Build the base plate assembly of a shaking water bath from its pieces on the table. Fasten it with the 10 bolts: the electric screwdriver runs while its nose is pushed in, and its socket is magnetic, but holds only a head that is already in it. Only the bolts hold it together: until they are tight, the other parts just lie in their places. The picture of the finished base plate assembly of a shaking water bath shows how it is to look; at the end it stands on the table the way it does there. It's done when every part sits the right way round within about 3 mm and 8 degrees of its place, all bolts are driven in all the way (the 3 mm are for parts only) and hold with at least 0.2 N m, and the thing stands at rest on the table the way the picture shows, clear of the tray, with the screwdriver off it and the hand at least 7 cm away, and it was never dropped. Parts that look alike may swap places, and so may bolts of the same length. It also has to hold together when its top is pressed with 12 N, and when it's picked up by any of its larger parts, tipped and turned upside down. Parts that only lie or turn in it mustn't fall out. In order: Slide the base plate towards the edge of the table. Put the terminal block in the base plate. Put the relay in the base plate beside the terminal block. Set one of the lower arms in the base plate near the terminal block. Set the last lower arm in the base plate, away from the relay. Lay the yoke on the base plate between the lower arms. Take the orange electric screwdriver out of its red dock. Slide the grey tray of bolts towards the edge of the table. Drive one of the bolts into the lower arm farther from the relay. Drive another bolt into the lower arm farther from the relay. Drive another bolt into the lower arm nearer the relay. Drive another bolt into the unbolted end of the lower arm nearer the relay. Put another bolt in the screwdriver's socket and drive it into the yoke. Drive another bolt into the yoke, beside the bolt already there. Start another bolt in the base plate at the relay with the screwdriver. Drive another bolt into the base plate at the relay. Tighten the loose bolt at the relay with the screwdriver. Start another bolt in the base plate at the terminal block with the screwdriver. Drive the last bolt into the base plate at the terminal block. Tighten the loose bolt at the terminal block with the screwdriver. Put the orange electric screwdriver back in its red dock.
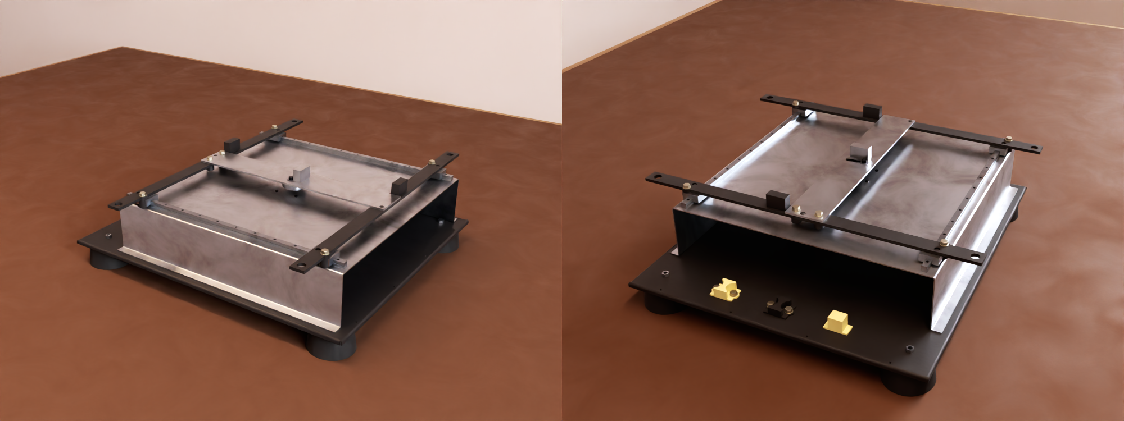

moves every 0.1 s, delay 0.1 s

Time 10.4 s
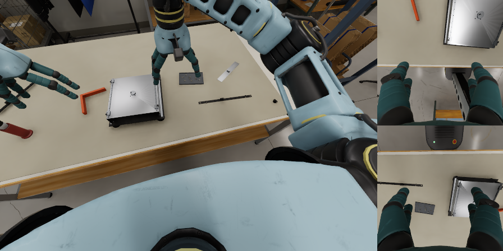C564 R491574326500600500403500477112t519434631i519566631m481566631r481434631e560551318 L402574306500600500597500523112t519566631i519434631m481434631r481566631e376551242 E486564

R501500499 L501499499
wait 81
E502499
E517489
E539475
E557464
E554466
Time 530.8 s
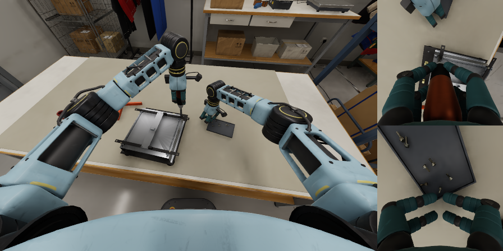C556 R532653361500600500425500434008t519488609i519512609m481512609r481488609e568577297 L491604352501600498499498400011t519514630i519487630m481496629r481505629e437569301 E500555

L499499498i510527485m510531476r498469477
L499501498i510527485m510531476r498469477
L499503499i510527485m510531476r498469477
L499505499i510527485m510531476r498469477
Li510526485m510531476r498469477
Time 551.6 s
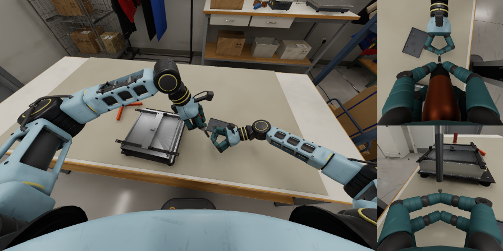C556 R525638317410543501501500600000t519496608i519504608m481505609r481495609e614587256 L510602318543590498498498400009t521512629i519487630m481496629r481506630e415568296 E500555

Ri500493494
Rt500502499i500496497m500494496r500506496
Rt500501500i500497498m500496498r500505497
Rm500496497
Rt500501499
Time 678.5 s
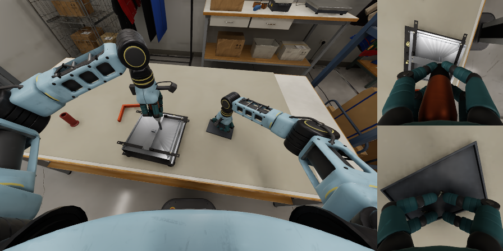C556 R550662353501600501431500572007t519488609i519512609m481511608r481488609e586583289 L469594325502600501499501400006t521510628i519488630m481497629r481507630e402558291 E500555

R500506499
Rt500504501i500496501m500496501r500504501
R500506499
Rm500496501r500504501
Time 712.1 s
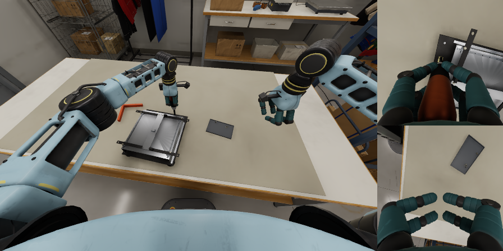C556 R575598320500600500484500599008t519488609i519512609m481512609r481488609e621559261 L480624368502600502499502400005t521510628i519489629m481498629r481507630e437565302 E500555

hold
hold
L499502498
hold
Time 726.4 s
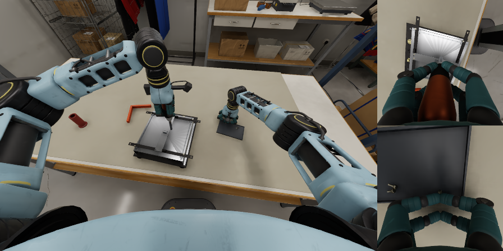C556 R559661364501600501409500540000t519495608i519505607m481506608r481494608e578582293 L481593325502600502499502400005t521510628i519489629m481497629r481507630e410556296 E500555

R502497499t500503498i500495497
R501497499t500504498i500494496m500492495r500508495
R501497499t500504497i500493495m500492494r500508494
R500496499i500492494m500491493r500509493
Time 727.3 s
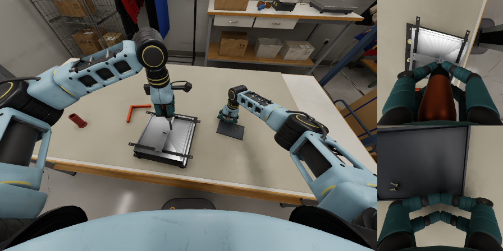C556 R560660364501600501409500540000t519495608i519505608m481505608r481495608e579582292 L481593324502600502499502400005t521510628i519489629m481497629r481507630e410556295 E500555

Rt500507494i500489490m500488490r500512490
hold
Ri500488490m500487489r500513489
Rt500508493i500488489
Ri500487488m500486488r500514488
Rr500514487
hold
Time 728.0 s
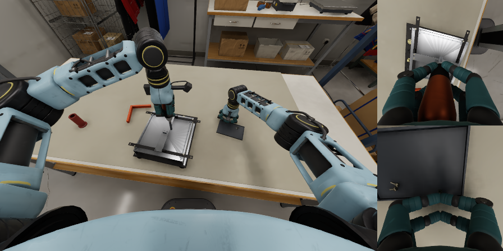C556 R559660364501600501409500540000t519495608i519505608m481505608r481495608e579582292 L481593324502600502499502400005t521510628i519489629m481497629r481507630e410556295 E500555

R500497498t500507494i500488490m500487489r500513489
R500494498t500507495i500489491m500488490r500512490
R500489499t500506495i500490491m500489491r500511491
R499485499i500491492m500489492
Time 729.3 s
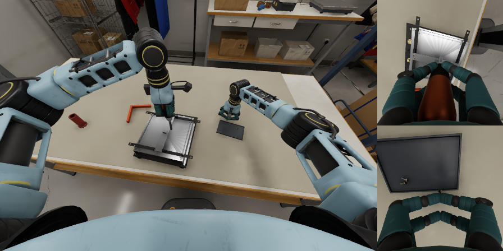C556 R559653364501600501409500540000t519495608i519505608m481505609r481495609e583579292 L481593324502600502499502400005t521510628i519489629m481497629r481507630e410556295 E500555

hold
Rt500505497
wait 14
Rm500491493
Ri500491492
hold
hold
hold
hold
hold
hold
hold
R500497498
R500493497
R500488494501503500500
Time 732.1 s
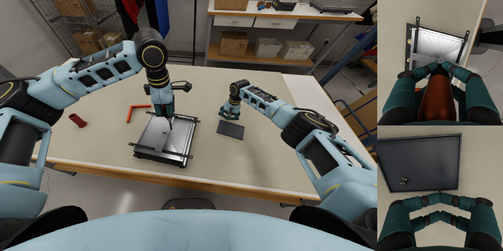C556 R559653364501600501409500540000t519496608i519505608m481505609r481495609e583579292 L481593324502600502499502400005t521510628i519489629m481497629r481507630e410556295 E500555

R501483487500507500500
R500482477500513500500e526493490
R499484466500519500500
R497489456499525500500
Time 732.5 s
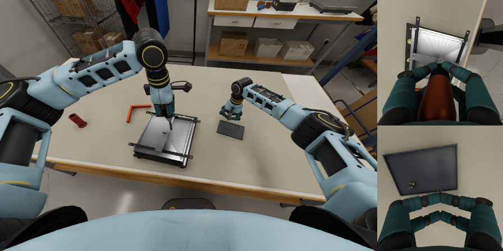C556 R559647359501600502413500549000t519496608i519505608m481505609r481495609e589578290 L481593324502600502499502400005t521510628i519489629m481497629r481507630e410556295 E500555

R494494447499531501500t500504497
R493497442499535501500
R492498439499537501500
R492497439498537501500
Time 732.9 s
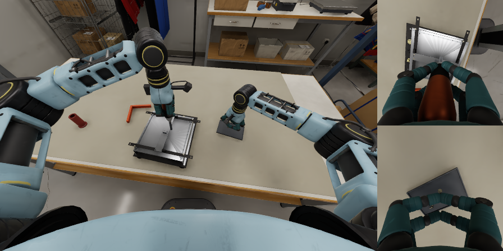C556 R557645342502600502437499577000t519495608i519505608m481505609r481495609e601577281 L480593324502600502499502400005t521510628i519489629m481497629r481507630e410556295 E500555

R491496439498537501500
R491496441498536502500e520498477
R492496447498532503500
R493496456498527505500
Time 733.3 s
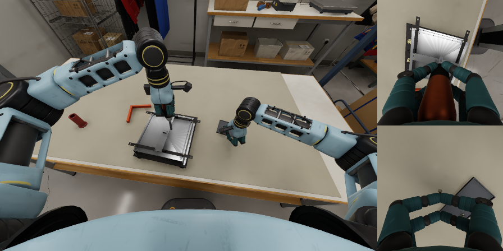C556 R554644321501600501475499597000t519495608i519505608m481505609r481495609e610578272 L480593325502600502499502400005t521510628i519489629m481497629r481507630e410556296 E500555

R492496465498521507500
R491498475498515511500
R491498485498508514500 L502499498500500499500
R491498493499503516500 L506499496500500497500
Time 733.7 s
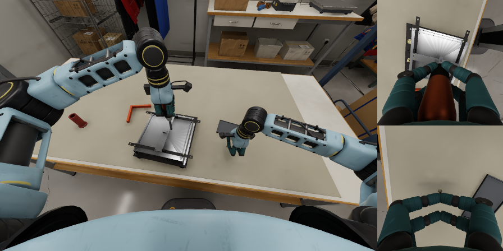C556 R551643310491600501499499600000t519496608i519505608m481505609r481495609e615576265 L481593325502600502499502400005t521510628i519489629m481497629r481507630e410556296 E500555

R492499496499501517500 L512501493500500495500
R492499498500500518500 L518502490500500493500
R492500498500500518500 L523503488501500491500
R492500498500500517500 L525502487501500490500
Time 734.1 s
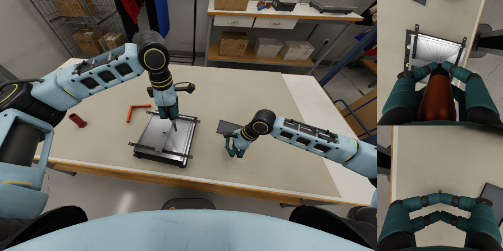C556 R548642309472596500501500600000t519496608i519505608m481505609r481495609e619575259 L485594322508600502500502400005t521510628i519489629m481497629r481507630e411557296 E500555

R492499498500500517500 L527501486500500489500
R491499498500500518500 L528501485500500488500
R491499499500500518500 L528501485500500488500
R491500498500500518500 L528502484500500488500
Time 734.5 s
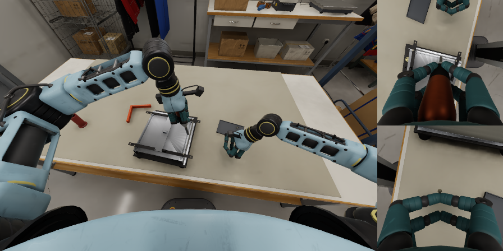C556 R544642309452588500501500600000t519496608i519504608m481505609r481495609e621574255 L495595318521598503500503400005t521510628i519489629m481497629r481507630e412560297 E500555

R491500498500500518500 L529502485500500488500
R491500498500500518500 L529503484500500488500
R490500499501500517500t500505497i500492494m500490492r500510492 L528503485500500489500
R489500499500501517500 L525505486500500490500
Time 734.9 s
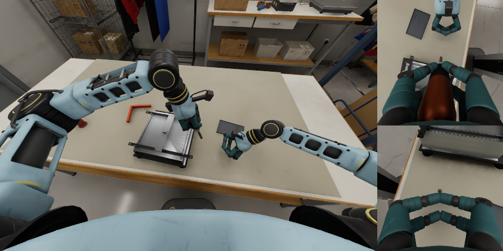C556 R541642309435576500500500600000t519496608i519504608m481505609r481495609e621574252 L506596313534594503500503400005t521510628i519489629m481497629r481507630e414564297 E500555

R489500499500501517500t500505496 L522506489500500491500e505509500
R490499499500500517500 L519509491500500493500
R490500500501500518500t500505496 L514511494
R491500500501500517500 L509512497
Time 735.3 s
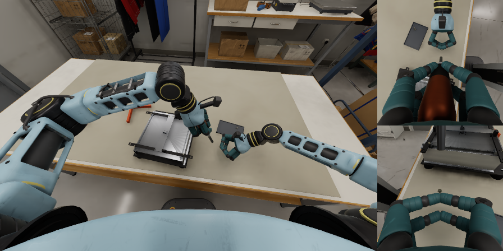C556 R537642309421561500501500600000t519496608i519504608m481505609r481495609e621577251 L514600310543590502501502400005t521510628i519489629m481497629r481507630e417568297 E500555

R491499500500501515500 L506511499501500498500
R492498499500500512500 L504509499
R493498499500500509500 L502505499
R495498499 L501502499500500500500
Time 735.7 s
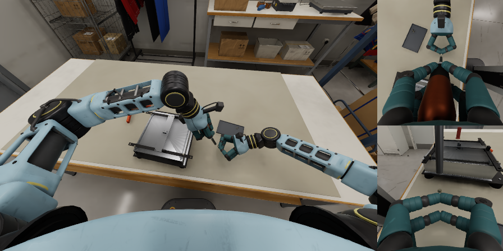C556 R534642309411545501501500600000t519496608i519504608m481505609r481495609e618583250 L517604309545589503501503400005t521510628i519489629m481497629r481507630e418571297 E500555

R497498499
R498497499500500501500
hold
hold
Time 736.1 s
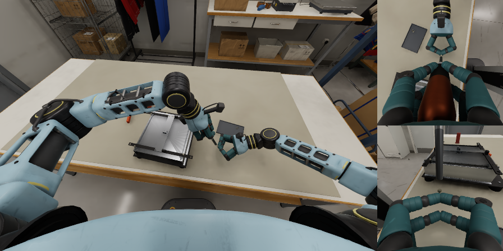C556 R533641309410543501501500600000t519496608i519504608m481505609r481495609e618583250 L517604309544590503500503400005t521510628i519489629m481497629r481507630e419571297 E500555

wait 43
R499499498i500493495m500491494r500509493
R497497498t500504497i500494495r500509494
R496496498499501500500m500492494r500508494
R496495499i500495496
R497495499m500492494r500508494
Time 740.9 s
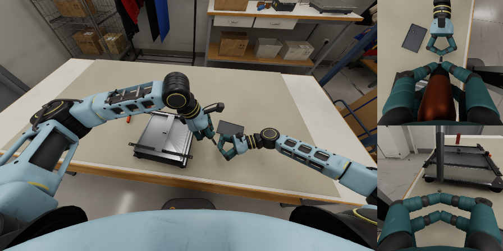C556 R532640309409543501501501600000t519496608i519504608m481505609r481495609e618583250 L517604309544590503501503400005t521510628i519489629m481497629r481507630e419571297 E500555

R497494499t500503498m500493495
R497494499r500507495
R497494499
R498494500
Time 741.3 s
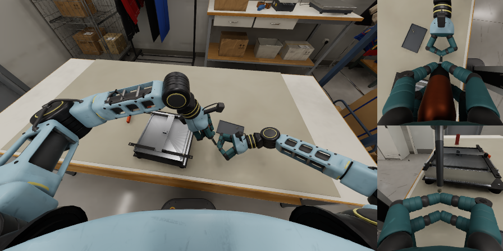C556 R532639309409543501502501600000t519496608i519504608m481506609r481495609e619582250 L517604309544590503501503400005t521510628i519489629m481497629r481507630e419571297 E500555

R498496500
R498497500i500495497
R498497499
R498497499
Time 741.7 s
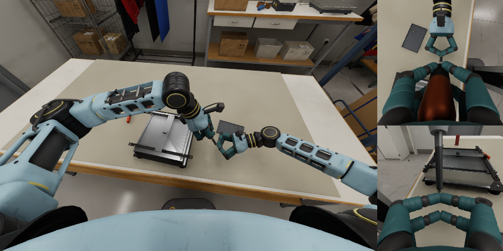C556 R531637309409543501502501600000t519496608i519504608m481506609r481495609e619582250 L517604309544590503501503400005t521510628i519489629m481498629r481507630e419571297 E500555

R498497499 L499499498
hold
R498498499
Rt500502499i500497498m500495497r500505497
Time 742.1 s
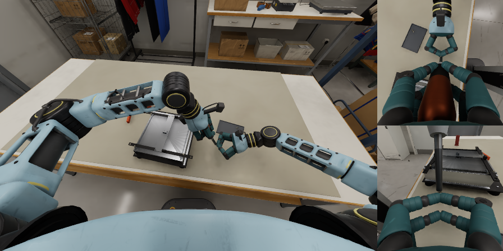C556 R531637309409542501502501600000t519496609i519505608m481506609r481495609e619582250 L517604309544590503501503400005t521510628i519489629m481498629r481507630e419571297 E500555

R498498499
hold
R498498498
R498498497
R498498498t500502498
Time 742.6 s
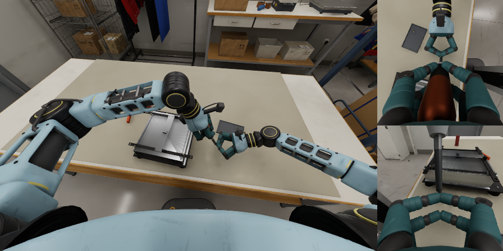C556 R531637309409542501502501600000t519495609i519505608m481506610r481494610e619582250 L517604309544590503501503400005t521510628i519489629m481498629r481507630e419571297 E500555

Rt500503498i500496497m500494496r500506496
R497498499m500493495r500507495
Rt500504497i500495496
hold
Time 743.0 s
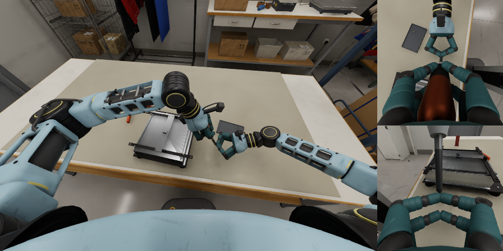C556 R530637309409542501502501600000t519496609i519505608m481506610r481495610e619582250 L517604309544590503501503400005t521510628i519489629m481498629r481507630e418571297 E500555

Rt500503498i500496497m500494496r500506496
Ri500497498m500495497
R498498499t500502498r500505496
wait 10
R498498500
R498497500
R497497500
R497496500
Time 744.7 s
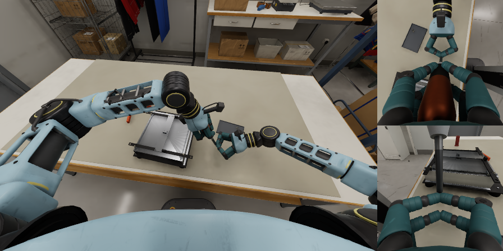C556 R530636309409542501502501600000t519495609i519505608m481506610r481494610e619582250 L517604309544590503501503400005t521510628i519489629m481498629r481507630e418571297 E500555

hold
R497497500
hold
R499499500
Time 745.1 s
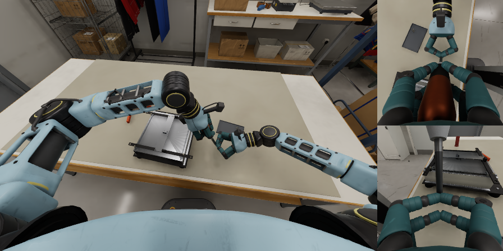C556 R530636309409542501502501600000t519495608i519505608m481506610r481494610e619582250 L517604309544590503501503400005t521510628i519489629m481498629r481507630e419570297 E500555

R500500500
hold
hold
hold
hold
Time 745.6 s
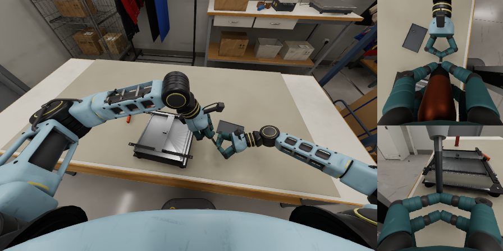C556 R530636309409542501502501600000t519495608i519505608m481506610r481494610e619582250 L517604309544590503501503400005t521510628i519489629m481497629r481507630e419571297 E500555

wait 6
R499499499t500502499i500499499m500497498r500503498
R500499499t500501500i500499500m500499500r500501500
R501499498t500498500i500502500m500502500r500498500
R501500498t500496500i500504500m500504500r500496500
Rt500492500i500508500m500508499r500492499
R500501499t500490500i500509500m500508499r500492499e501498503
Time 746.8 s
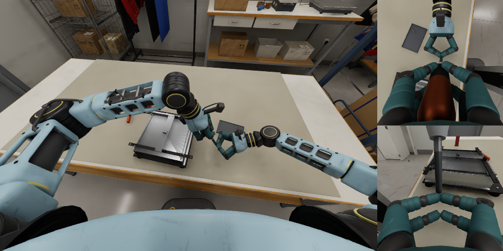C556 R530636309409542501502501600000t519493609i519507608m481509610r481492610e619582250 L517604309544590503501503400005t521510628i519489629m481498629r481507630e419571297 E500555

R500502499t500490500
R501503499t500496500m500502499r500497499
R502505498t500501500
R503507498
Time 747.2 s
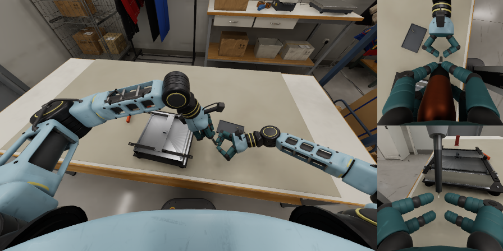C556 R531637309409542501502501600015t519484609i519515609m481515609r481485609e619581250 L517604309544590503501503400005t521510628i519489629m481498629r481507630e419571297 E500555

R503509498t500501500
R504510498
R503509498
hold
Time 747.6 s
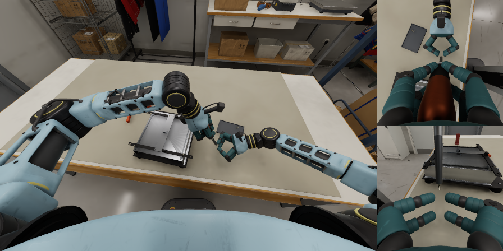C556 R532640309409542501502501600014t519485609i519515609m481515609r481485609e619582250 L517604309544590503501503400005t521510628i519489629m481498629r481507630e419571297 E500555

hold
hold
hold
hold
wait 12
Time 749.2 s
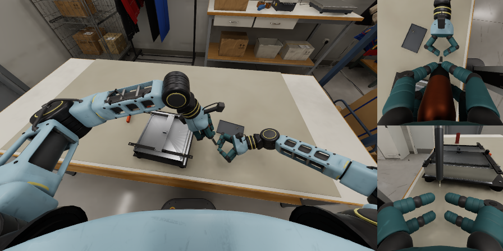C556 R532641309409542501502501600014t519485609i519515609m481515609r481485609e619583250 L517604309544590503501503400005t521510628i519489629m481498629r481507630e419571297 E500555

hold
hold
hold
hold
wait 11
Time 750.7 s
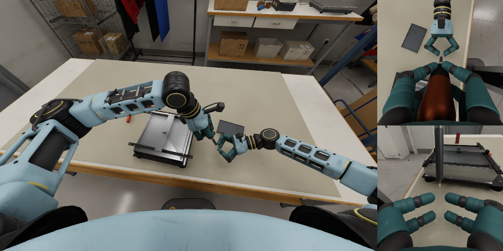C556 R532641309409542501502501600014t519485609i519515609m481515609r481485609e619583250 L517604309544590503501503400005t521510628i519489629m481498629r481507630e419571297 E500555

hold
hold
hold
hold
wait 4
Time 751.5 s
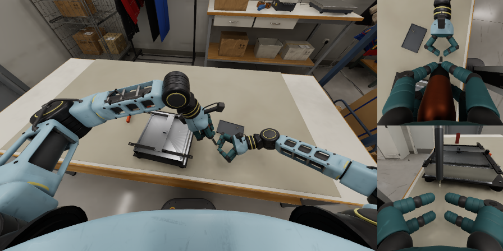C556 R532641309409542501502501600014t519485609i519515609m481515609r481485609e619583250 L517604309544590503501503400005t521510628i519489629m481498629r481507630e419571297 E500555

hold
hold
hold
hold
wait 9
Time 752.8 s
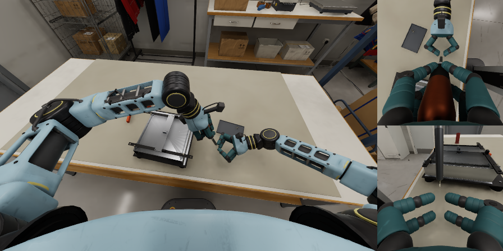C556 R532641309409542501502501600014t519485609i519515609m481515609r481485609e619583250 L517604309544590503501503400005t521510628i519489629m481498629r481507630e419571297 E500555

hold
hold
hold
hold
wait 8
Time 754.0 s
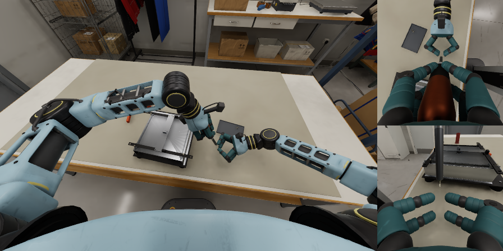C556 R532641309409542501502501600014t519485609i519515609m481515609r481485609e619583250 L517604309544590503501503400005t521510628i519489629m481498629r481507630e419571297 E500555

hold
hold
hold
hold
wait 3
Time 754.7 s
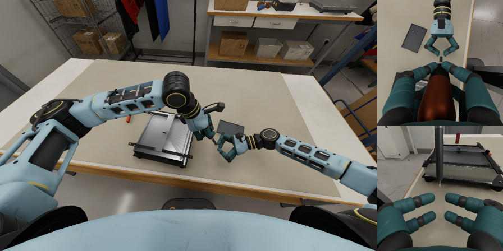C556 R532641309409542501502501600014t519485609i519515609m481515609r481485609e619583250 L517604309544590503501503400005t521510628i519489629m481498629r481507630e419571297 E500555

hold
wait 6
R500499499500500499500m500499500r500501500 L498497499
R501499499500500497500t500503498i500495497m500495497r500505497 L496493499
R503498499500500493500t500507495i500490493m500490493r500511493 L494488501
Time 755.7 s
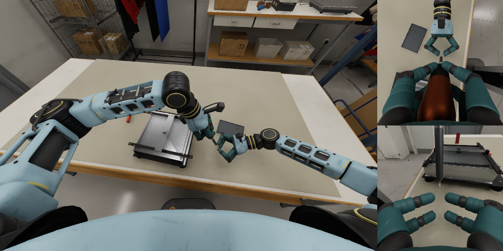C556 R533641309410543501502501600014t519485609i519515609m481515609r481485609e619582250 L517604309544590503501503400005t521510628i519489629m481498629r481507630e419571297 E500555

R507496499500499487500t500510493i500485490m500485489r500515489 L490484506500500501500
R510495499501499481500t500508495m500488492r500512492 L487482514500500503500
R514495500501499476500t500497504i500505506m500506506r500495506 L482482525500500506500
R516494500501500472500m500507506 L479485535500500509500e503481504
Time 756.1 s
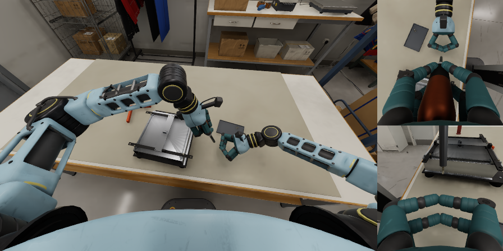C556 R536640309418557500501501600000t519492604i519504602m481505603r481494603e621577251 L514598313543590503501503400005t521510628i519489629m481498629r481507630e418567298 E500555

R518493500500500470500r500494505 L476490545501500511500
R519490501500500470500i500504503 L474494551501500512500
R522485502501499471500 L475497552501500512500
R525478503501498473500 L475497551501500512500
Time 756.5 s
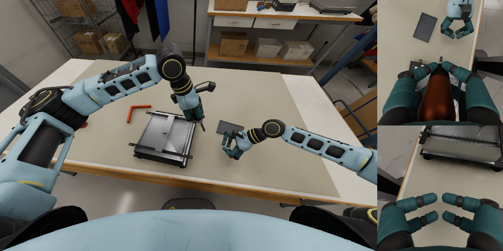C556 R542640309439579500501500600007t519488609i519511609m481512608r481489609e622573252 L507597326532595503500503400005t521510628i519489629m481497629r481507630e419563299 E500555

R527470505501497476500 L475497551501500512500
R528463508500496480500 L474496552502500512500
R530457510500495483500 L474498554502500513500
R531453512500494484500 L475501553502500513500
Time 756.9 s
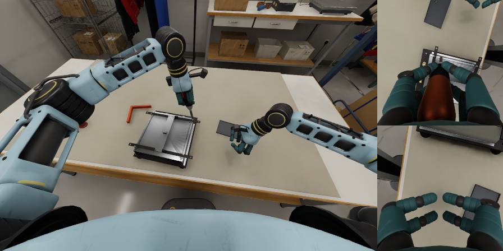C556 R552631311464593500498499600008t519488609i519512609m481512609r481488609e622568254 L498596344519598502499502400005t521510628i519489629m481497629r481507630e426558301 E500555

R530453512500494485500 L478506546502500511500
R529454512500494486500 L482513536502500508500
R526454511501494486500 L487524525502500506500
R525455510501494487500 L492533516502500504500
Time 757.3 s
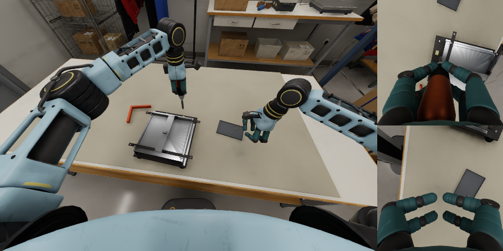C556 R564614316483599499491499600008t519488609i519512609m481512609r481488609e622564257 L490599362505600503499503400005t521510628i519489629m481497629r481507630e439555302 E500555

R524459509501494488500 L496539508
R522466508500495490500 L498538502
R515475506500496492500 L498531498
R509484503 L498522497
